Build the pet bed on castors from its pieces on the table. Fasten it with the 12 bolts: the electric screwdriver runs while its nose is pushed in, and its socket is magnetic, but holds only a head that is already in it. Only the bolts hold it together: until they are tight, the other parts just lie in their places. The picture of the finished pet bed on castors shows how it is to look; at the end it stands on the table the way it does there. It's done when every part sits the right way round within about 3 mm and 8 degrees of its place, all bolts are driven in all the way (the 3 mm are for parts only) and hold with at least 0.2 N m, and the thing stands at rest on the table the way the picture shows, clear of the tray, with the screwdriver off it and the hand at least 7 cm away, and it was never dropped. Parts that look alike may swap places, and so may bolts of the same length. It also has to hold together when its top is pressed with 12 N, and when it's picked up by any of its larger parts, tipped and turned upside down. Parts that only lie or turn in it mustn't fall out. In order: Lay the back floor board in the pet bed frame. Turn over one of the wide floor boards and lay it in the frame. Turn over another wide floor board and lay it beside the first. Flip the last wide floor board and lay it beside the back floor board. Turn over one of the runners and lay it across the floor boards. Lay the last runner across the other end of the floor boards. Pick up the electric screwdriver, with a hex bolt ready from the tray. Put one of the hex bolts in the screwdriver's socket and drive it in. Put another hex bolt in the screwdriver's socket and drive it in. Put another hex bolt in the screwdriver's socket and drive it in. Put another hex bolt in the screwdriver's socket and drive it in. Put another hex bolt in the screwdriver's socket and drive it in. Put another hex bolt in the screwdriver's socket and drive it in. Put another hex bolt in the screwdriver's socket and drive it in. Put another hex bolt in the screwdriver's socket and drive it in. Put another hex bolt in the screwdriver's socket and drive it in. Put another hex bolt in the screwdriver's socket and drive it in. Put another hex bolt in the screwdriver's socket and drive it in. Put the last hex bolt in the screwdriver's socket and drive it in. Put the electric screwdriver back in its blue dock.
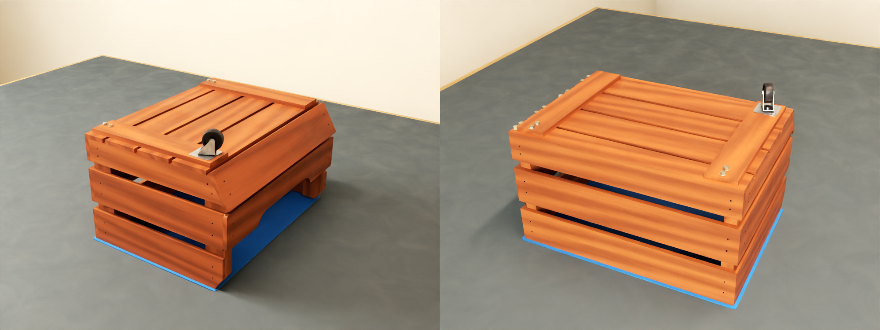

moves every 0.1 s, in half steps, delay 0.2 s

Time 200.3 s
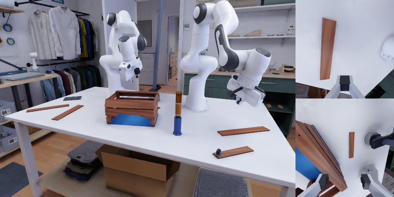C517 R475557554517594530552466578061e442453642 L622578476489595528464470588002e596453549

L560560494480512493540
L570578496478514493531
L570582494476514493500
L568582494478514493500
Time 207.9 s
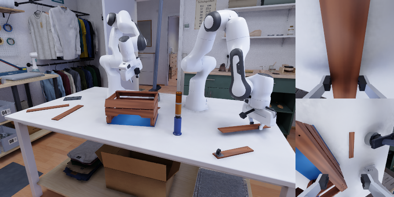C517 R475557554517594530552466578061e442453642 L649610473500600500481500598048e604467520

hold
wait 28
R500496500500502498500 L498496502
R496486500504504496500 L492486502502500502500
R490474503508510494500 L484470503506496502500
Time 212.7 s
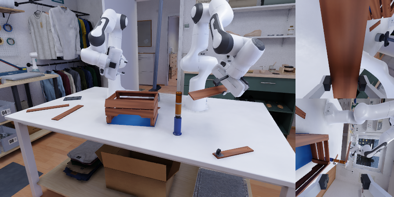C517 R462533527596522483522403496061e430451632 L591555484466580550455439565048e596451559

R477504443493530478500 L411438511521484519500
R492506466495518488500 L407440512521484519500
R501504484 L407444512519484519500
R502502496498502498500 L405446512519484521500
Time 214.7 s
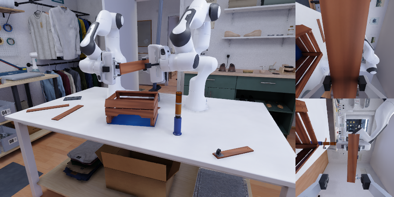C517 R457533515592504460504400499061e424452623 L486526497410506544495400503048e584451557

L405528526502492506500
L413526525502494504500
L437522522
L461516514
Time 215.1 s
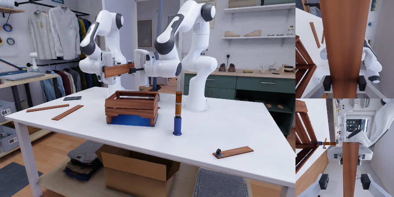C517 R457533515592504460504400499061e424452623 L466531503409500540500400500048e574453551

L482508507
hold
L500502498
hold
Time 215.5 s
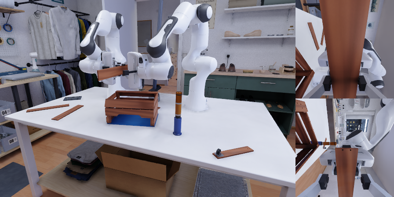C517 R457533515592504460504400499061e424452623 L461533505408500540500400500048e571454549

hold
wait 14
R504500498
R512498495500500498500
R522498493500500496500
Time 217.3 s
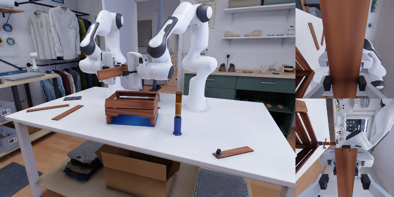C517 R457533515592504460504400499061e424452623 L461533505408500540500400500048e571454549

R527498490500500496500
R527498490500500496500
R520500493 L500498500500500502500
R512500495
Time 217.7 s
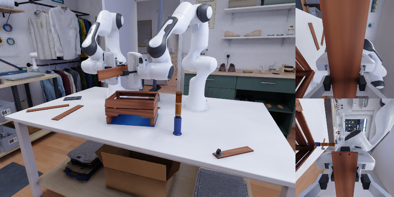C517 R462533513592501461501400499061e424452621 L461533505408500540500400500048e571454549

R510498495
R508500496
R504500498
hold
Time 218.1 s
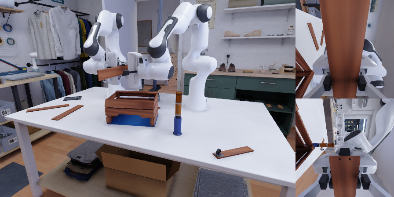C517 R465533512592501461500400499061e424452621 L461533505408499540501400500048e571454549

hold
R500500500500500500460
R500500500500500500460
R500500500500500500460
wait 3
R500500500500500500460
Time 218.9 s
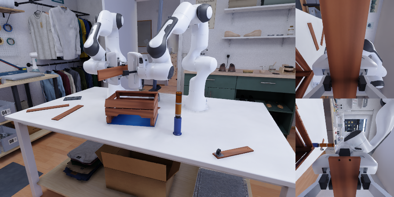C517 R465533512592501461500400499061e424452621 L461533505408499540501400500048e571454549

R500500500500500500490
R500500500500500500490
R500500500500500500490
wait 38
L500500500500500500519
hold
hold
hold
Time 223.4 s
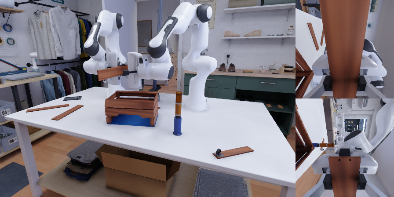C517 R465533512592501461500400499049e424452621 L461533505408499540501400500048e571454549

hold
hold
hold
L508500496
L521502491
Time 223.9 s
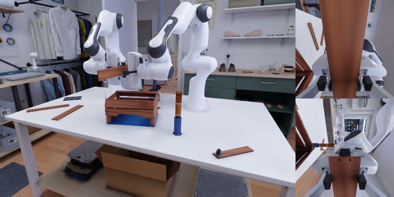C517 R465533512592501461500400499049e424452621 L461533505408499540501400500067e571454549

L539502482
L551500475498500498482
L564502462495506490500
L575506445491512481500
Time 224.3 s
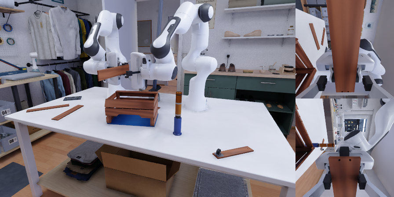C517 R465533512592501461500400499049e424452621 L469533501408500539500400501067e574454550

R502492502500496500500 L578514433486518473500
R502482504500490502500 L576518427482522469500
R502478506502474508500 L576524427480524465500
R505480510503456514500 L578528429478524465500
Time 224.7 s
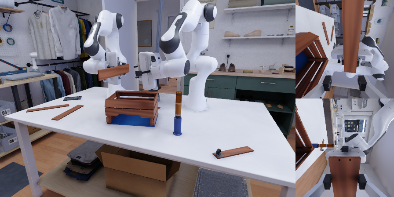C517 R465531512593501463501400499049e425452621 L485536488415520548483402511049e577454547

R505488514503444518500 L580534431478522467500
R505498516501438520500 L580540433478522469500
R505504516499436520500 L580542437476522471500
R503506514497436518500 L582544439476520473500
